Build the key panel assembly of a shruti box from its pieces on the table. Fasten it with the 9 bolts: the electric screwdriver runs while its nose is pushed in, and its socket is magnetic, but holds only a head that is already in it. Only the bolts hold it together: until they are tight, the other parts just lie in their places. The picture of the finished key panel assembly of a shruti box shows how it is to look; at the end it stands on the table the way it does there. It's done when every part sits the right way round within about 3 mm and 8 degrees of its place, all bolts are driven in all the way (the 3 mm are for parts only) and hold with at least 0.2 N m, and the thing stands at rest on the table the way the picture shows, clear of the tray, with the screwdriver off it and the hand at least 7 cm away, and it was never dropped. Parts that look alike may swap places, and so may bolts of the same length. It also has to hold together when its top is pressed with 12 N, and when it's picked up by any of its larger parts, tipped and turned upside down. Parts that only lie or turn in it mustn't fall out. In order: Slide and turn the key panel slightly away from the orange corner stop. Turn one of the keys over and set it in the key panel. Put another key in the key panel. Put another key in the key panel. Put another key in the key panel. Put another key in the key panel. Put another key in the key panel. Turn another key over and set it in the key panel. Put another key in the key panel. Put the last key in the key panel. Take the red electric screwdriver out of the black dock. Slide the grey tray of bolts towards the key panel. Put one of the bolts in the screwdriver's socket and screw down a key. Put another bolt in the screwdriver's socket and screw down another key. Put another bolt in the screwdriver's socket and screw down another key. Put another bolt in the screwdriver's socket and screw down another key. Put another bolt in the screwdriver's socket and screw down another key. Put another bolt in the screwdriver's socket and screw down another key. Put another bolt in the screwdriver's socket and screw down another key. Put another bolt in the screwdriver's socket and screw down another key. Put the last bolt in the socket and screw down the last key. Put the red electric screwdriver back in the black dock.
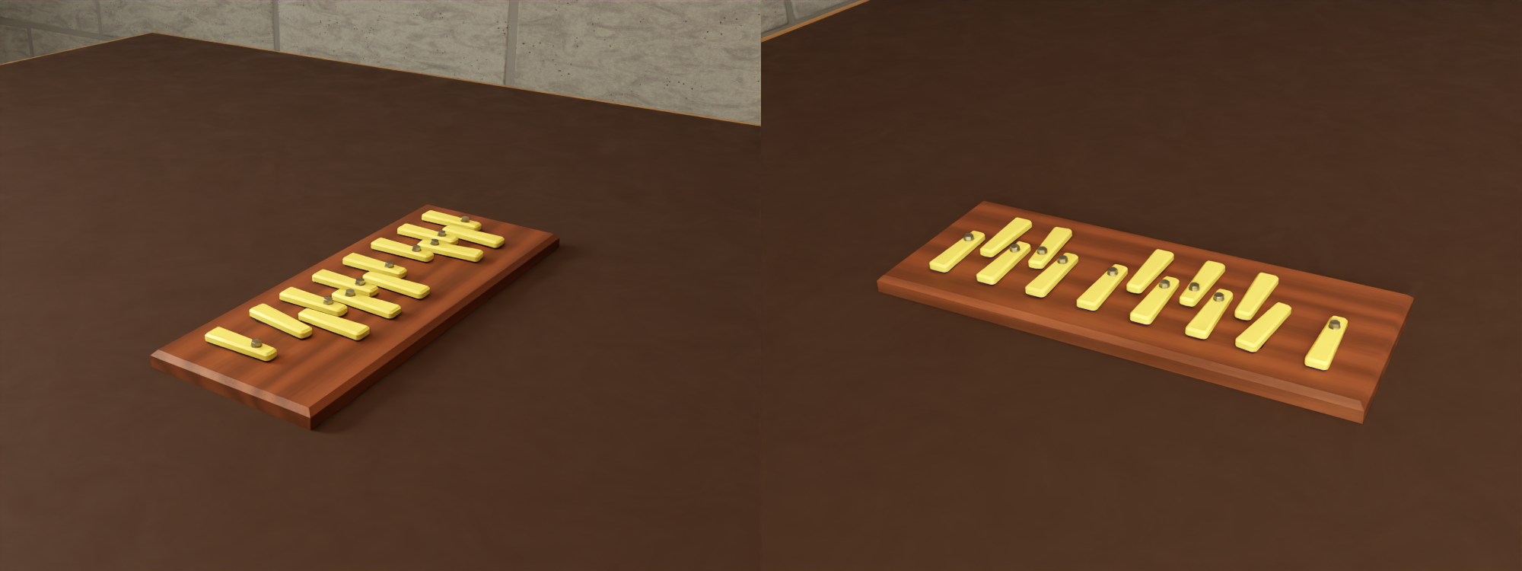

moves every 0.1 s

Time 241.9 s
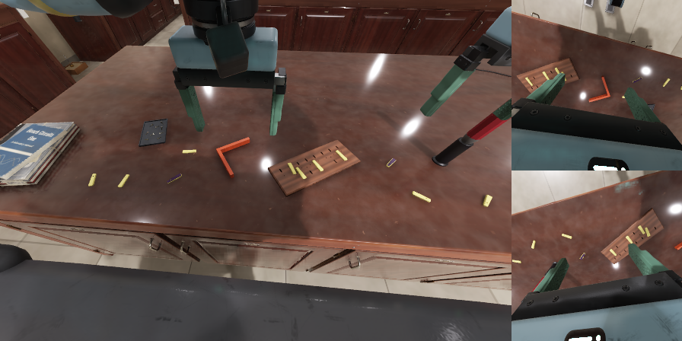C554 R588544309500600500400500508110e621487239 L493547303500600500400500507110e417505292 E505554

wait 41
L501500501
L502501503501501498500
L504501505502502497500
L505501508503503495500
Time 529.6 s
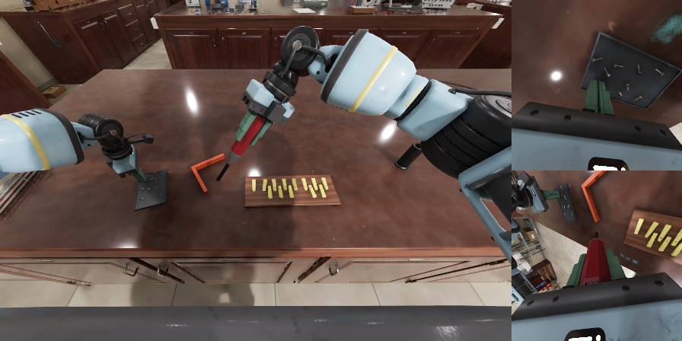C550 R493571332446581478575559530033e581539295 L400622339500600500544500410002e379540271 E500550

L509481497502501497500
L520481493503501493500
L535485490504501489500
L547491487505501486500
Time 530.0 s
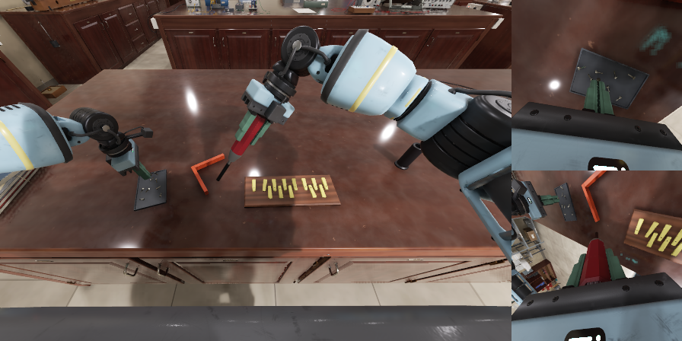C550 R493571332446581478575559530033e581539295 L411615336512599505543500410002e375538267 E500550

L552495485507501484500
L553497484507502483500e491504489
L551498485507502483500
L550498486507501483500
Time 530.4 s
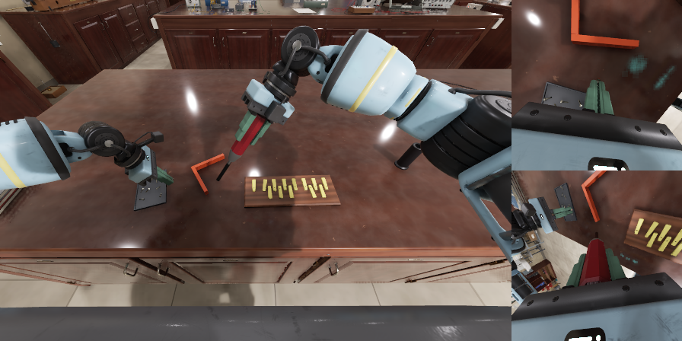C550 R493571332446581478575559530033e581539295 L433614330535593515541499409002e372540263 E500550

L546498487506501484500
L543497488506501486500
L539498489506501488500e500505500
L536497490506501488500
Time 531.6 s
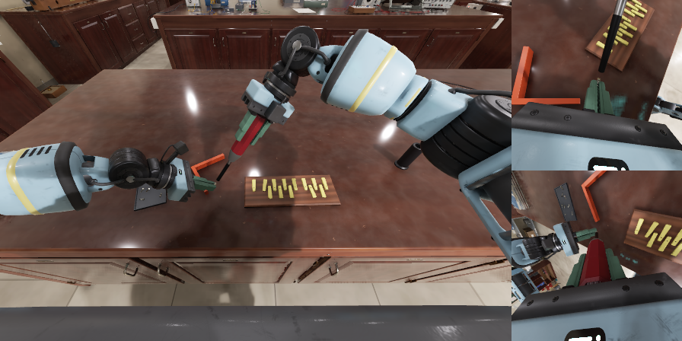C550 R493571332446581478575559531033e581539295 L469608322565571527538500408002e373546264 E500550

L503496501
hold
L500499500
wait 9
L500499500
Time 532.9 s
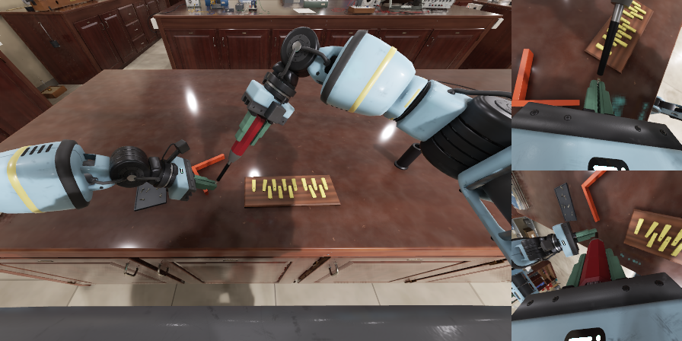C550 R493572332446581478575559530033e581539295 L469608322565571527538500408002e374545265 E500550

L502496501
L503494502
L504494502
L504495502
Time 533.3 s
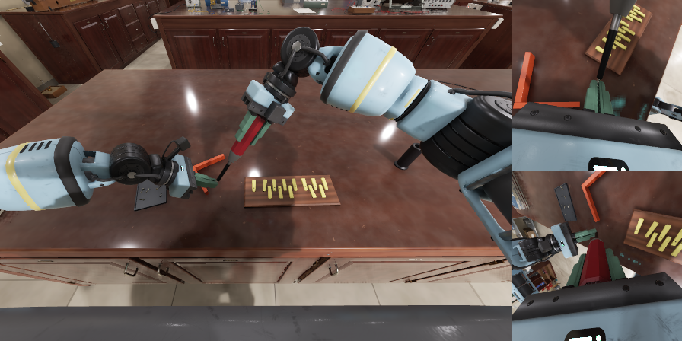C550 R493572332446581478575559530033e581539295 L470606323565571527538500408002e374544266 E500550

L505495502
L506494502
L505494501
hold
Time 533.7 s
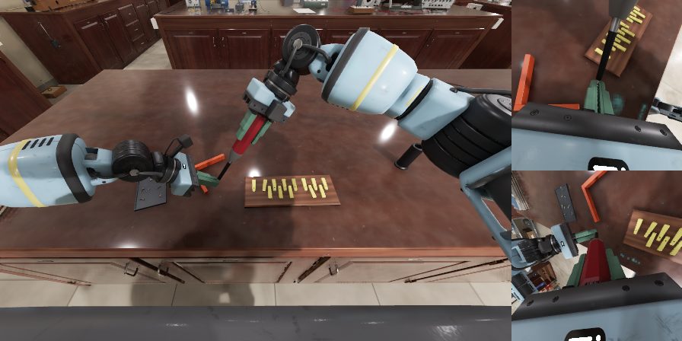C550 R494571332446581478575558530033e581539295 L471605323564572527538500408002e375544267 E500550

hold
L503495501
L503495502
L504495502
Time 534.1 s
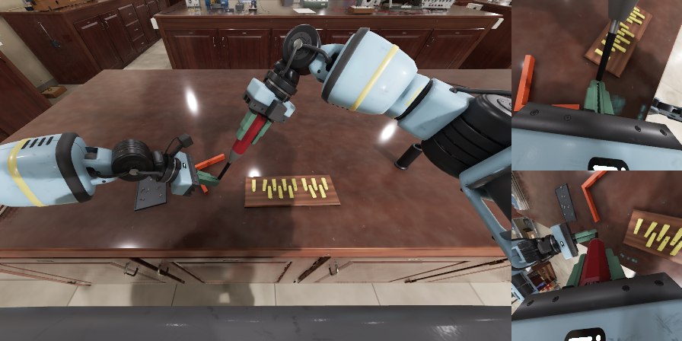C550 R494571332446581478575559530033e581539295 L472604324564572527538500408002e375544267 E500550

hold
L503495501
L503494501
L504494501
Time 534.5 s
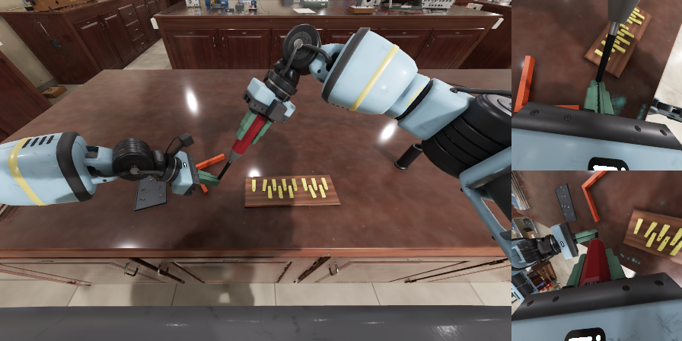C550 R494571332446581478575559531033e581539295 L472604324564572526538500408002e375543267 E500550

hold
L503495502
hold
hold
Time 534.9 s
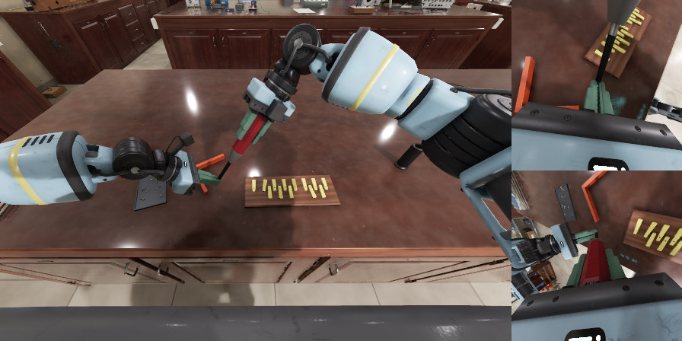C550 R494571332446581478575559531033e581539295 L472604324564572526538500408002e376543267 E500550

hold
hold
hold
hold
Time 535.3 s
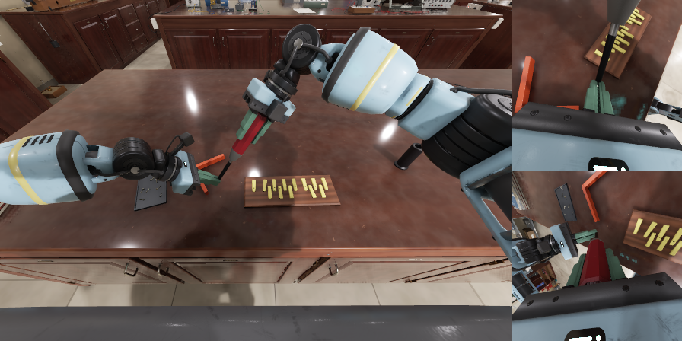C550 R494571332446581478575559531033e581539295 L472604324564572526538500408002e376543267 E500550

hold
L503496501502500498514
L503496501502500498508
hold
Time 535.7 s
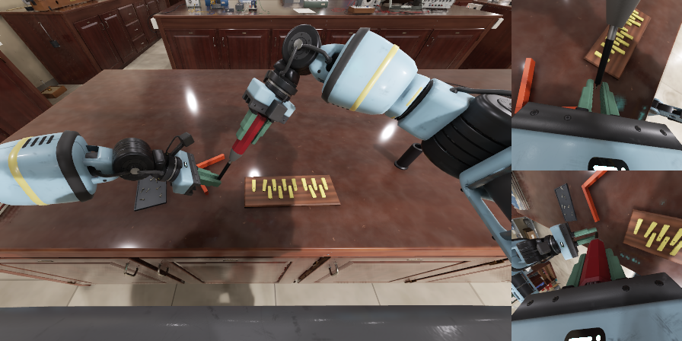C550 R493571332446581478575559531033e581539295 L473603324565571527538501408013e376543267 E500550

L501500500500500500500
R501499500 L500501500
R504495500501500498500 L498506498
R508491501502500494500 L499511496
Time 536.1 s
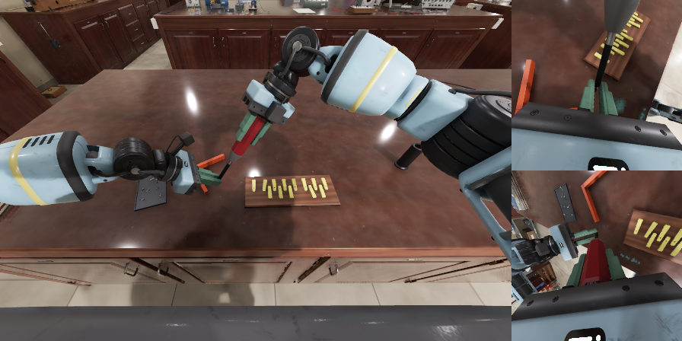C550 R494571332446582478576558531033e581539295 L473604324565571527538501408010e375544267 E500550

R509492499506500485500 L510513495
R508496497509500479500 L523511495
R506501495510500477500 L530509495
R506502495509500477500 L531508496
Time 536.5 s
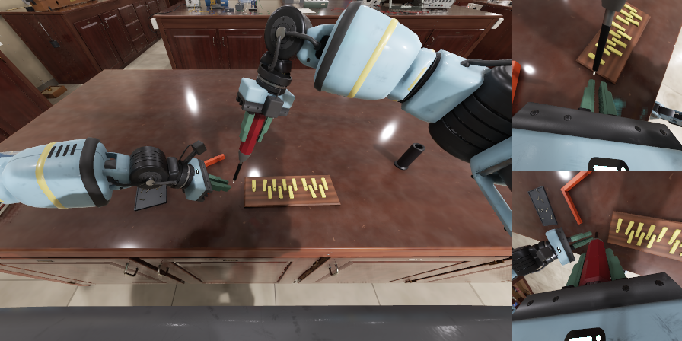C550 R497570331467593487587536535033e577529295 L479608322565571527538501408009e380547272 E500550

R505503496508500479500 L529508496e520506517
R503504496507500483500 L526508496
R503507497505500489500 L522509497
R502509498503499493500 L517510498
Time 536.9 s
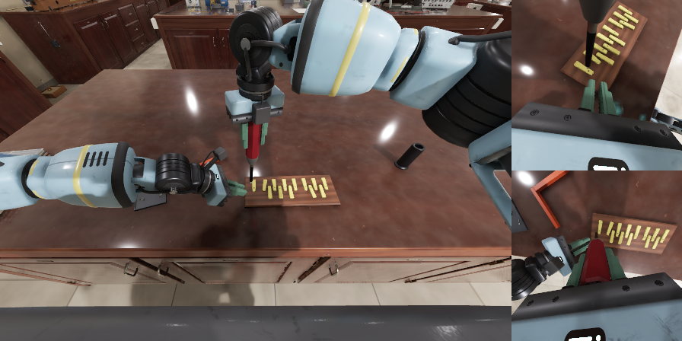C550 R499573329497600499593503538033e569522295 L492612321565571527538500408009e388550278 E500550

R501510499 L510511500
R500507499500500499500 L504512500
R500503500 L501510499
L499507499
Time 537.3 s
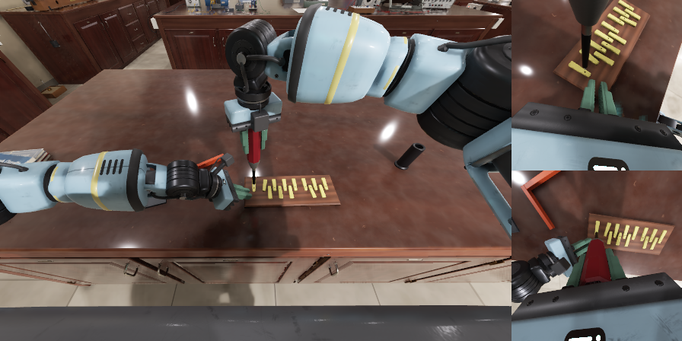C550 R499576329500600500592500538033e568524295 L495617320565571527538500408009e391554279 E500550

L499504500
hold
hold
hold
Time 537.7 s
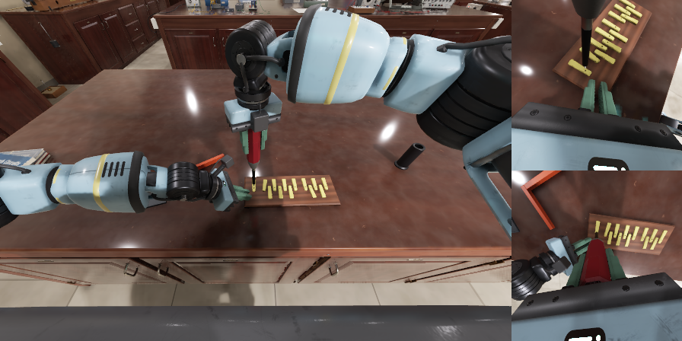C550 R499576329500600500592500538033e568524295 L495618320565571527538501408009e391555279 E500550

hold
hold
hold
hold
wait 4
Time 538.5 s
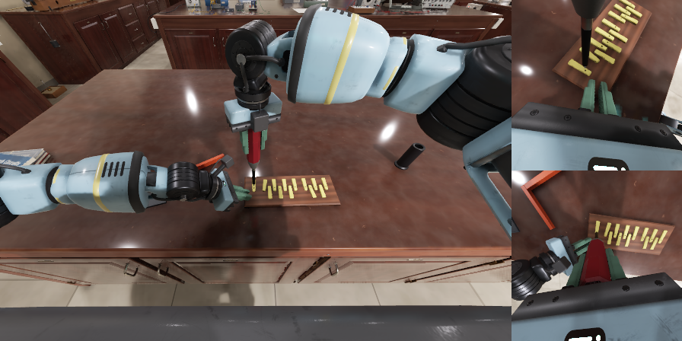C550 R499576329500600500592500538033e568524295 L495618320565571527538501408009e391555279 E500550

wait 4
R500499500
R501501499
R501503499
R500504500
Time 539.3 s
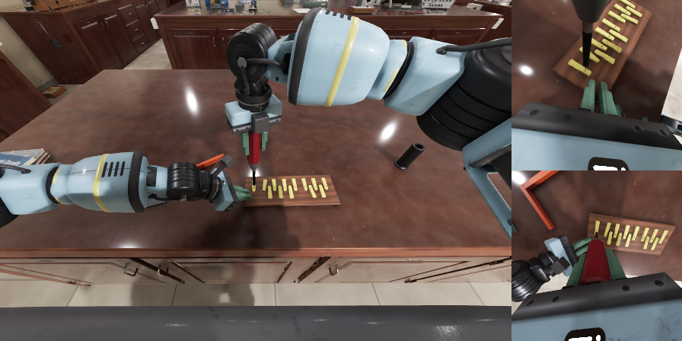C550 R499578329500600500592500538033e569524295 L495618320565571527538501408009e391555279 E500550

R500504500
R500503500
hold
R500500499
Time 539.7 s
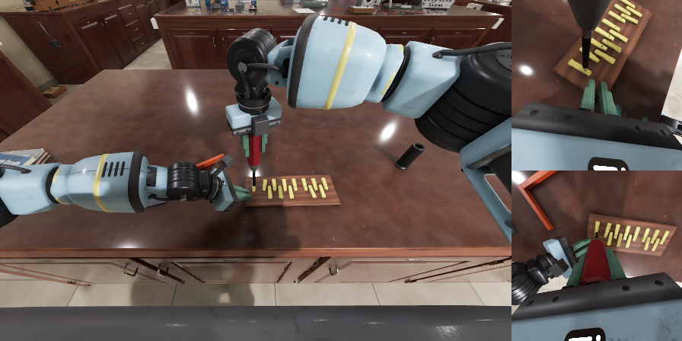C550 R499579329500600500592500538033e569525295 L495618320565571527538501408009e391555279 E500550

R499500499
hold
R500499500
R500500500
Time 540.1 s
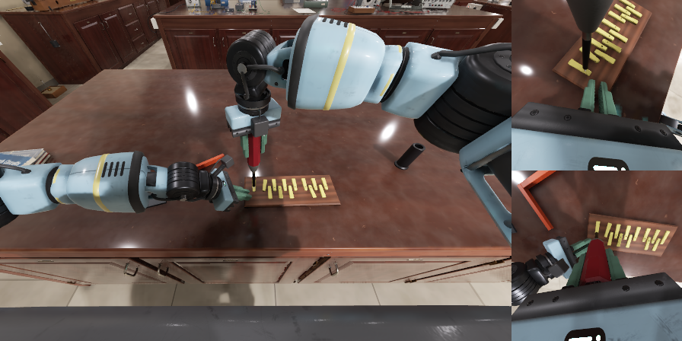C550 R499579329500600500592500538033e569525295 L495618320565571527538501408009e391555279 E500550

R500501500
R500501500
R500501500
hold
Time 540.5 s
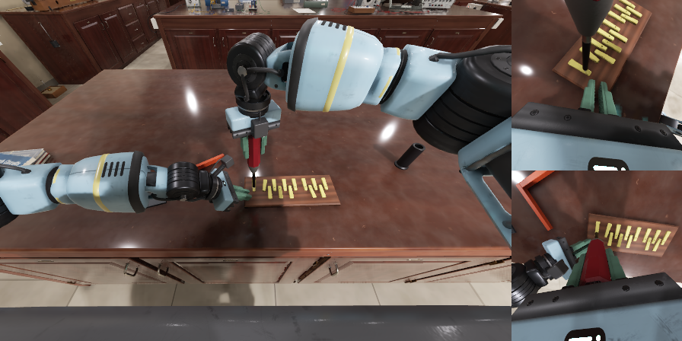C550 R499580329500600500592500538033e569526295 L495618320565571527538501408009e391555279 E500550

R501500500
R501500500
R500501500
R499501499
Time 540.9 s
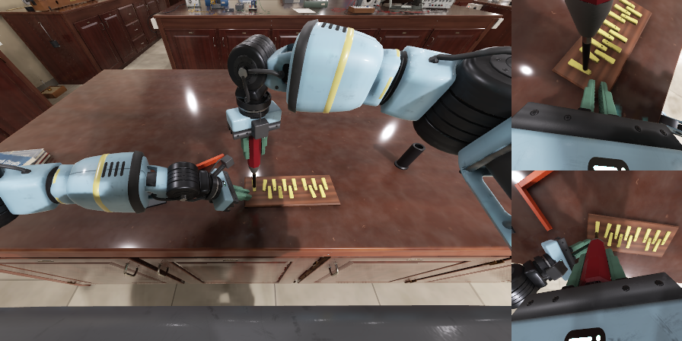C550 R499581329500600500592500538033e569526295 L495618320565571527538501408009e391555279 E500550

R500499500
R500499500
hold
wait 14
R500500499
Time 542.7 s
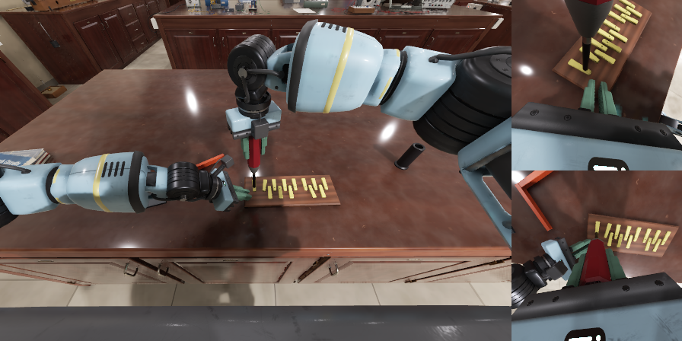C550 R499581329500600500592500538033e569526295 L495618320565571527538501408009e391555279 E500550

R499502499
R499504499
hold
R500504500
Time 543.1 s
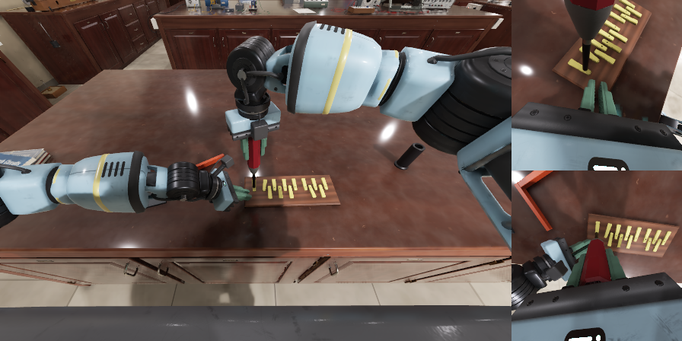C550 R499581329500600500592500538033e569526295 L495618321565571527538501408009e391555279 E500550

R500504500
hold
R500504500
hold
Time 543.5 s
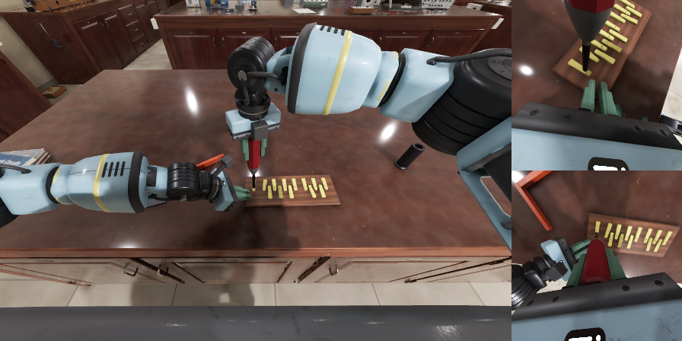C550 R499582329500600500592500538033e569526296 L495618321565571527538501408009e391555279 E500550

R500504500
R500504500
hold
hold
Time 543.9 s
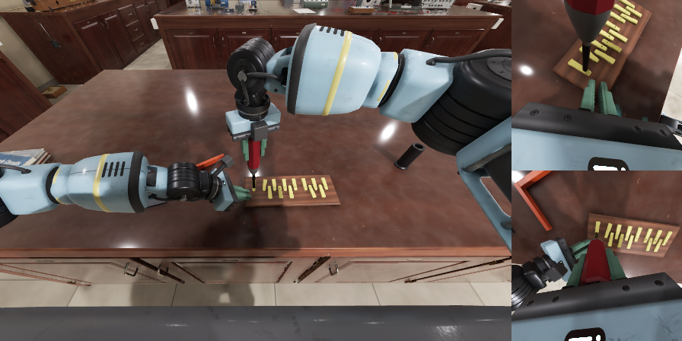C550 R499582329500600500592500538033e569527296 L495618321565571527538501408009e391555279 E500550

R500505500
hold
hold
hold
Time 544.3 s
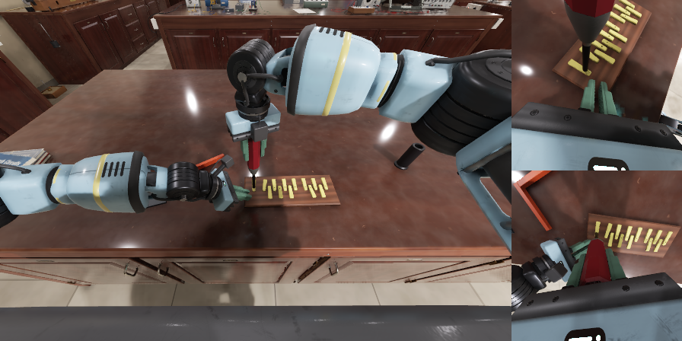C550 R499582329500600500592500538033e569527296 L495618321565571527538501408009e391555279 E500550

hold
R500505500
hold
hold
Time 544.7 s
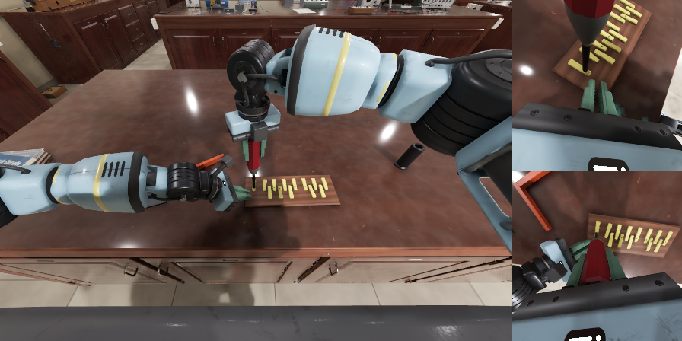C550 R499583329500600500592500538033e569527296 L495618321565571527538501408009e391555279 E500550

hold
hold
hold
hold
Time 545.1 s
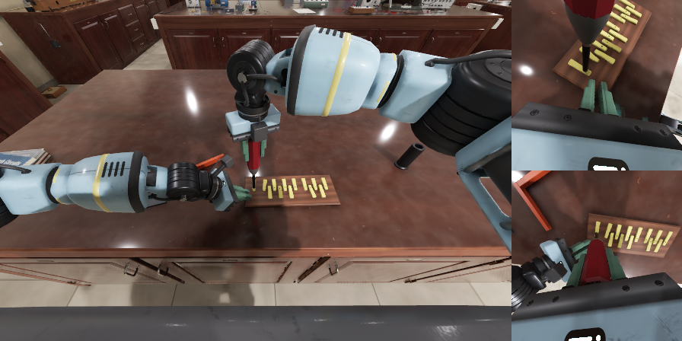C550 R499583329500600500592500538033e569527296 L495618321565571527538501408009e391555279 E500550

R500505500
hold
hold
hold
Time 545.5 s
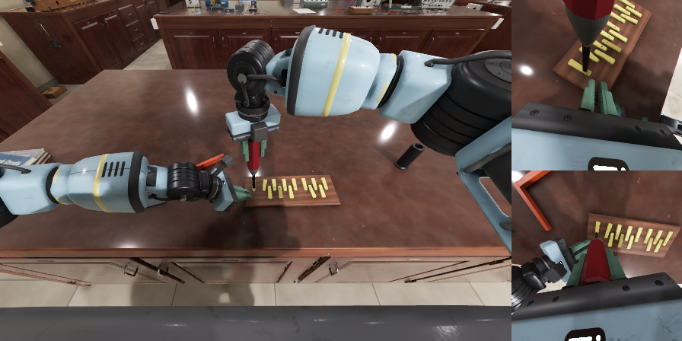C550 R499583329500600500592500538033e569527296 L495618321565571527538501408009e391555279 E500550

hold
hold
Re501526503
hold
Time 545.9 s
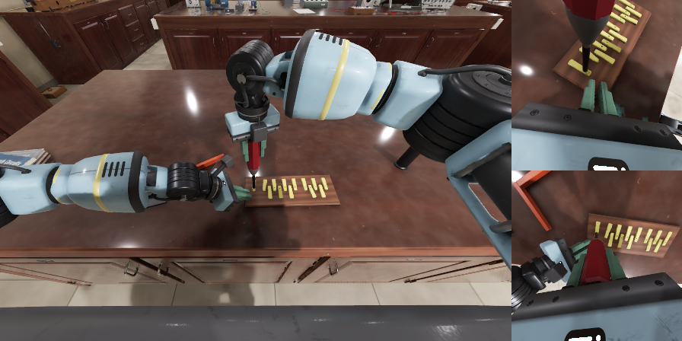C550 R499583329500600501592499538033e569531296 L495618321565571528538501408009e391555280 E500550

hold
hold
R500505500
hold
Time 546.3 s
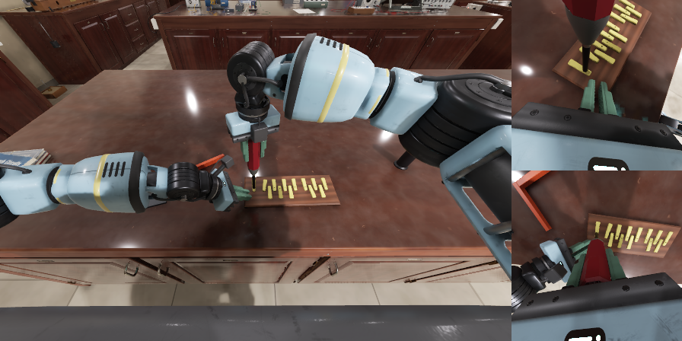C550 R499583329500600500592500538033e569533296 L495618321565571527538501408009e391555280 E500550

hold
hold
R500505500
hold
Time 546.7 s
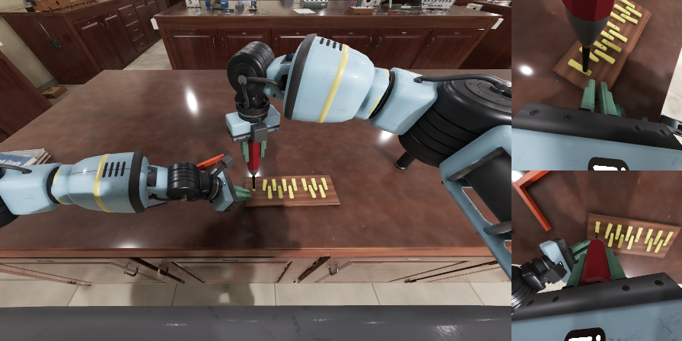C550 R499583329500600500592500538033e569533296 L495618321565571527538501408009e391555279 E500550

hold
hold
R500505500
hold
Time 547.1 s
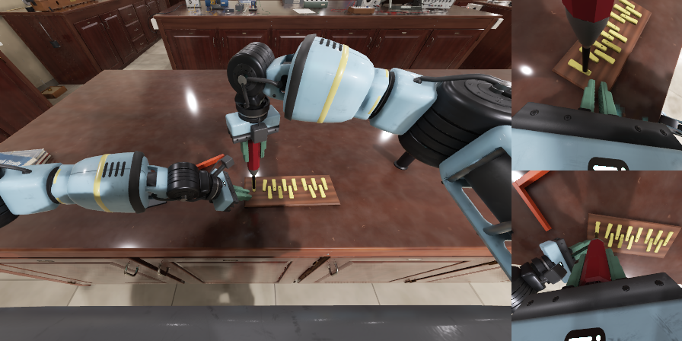C550 R499583329500600500592500538033e569533296 L495618321565571527538501408009e391555279 E500550

hold
hold
hold
R500505500
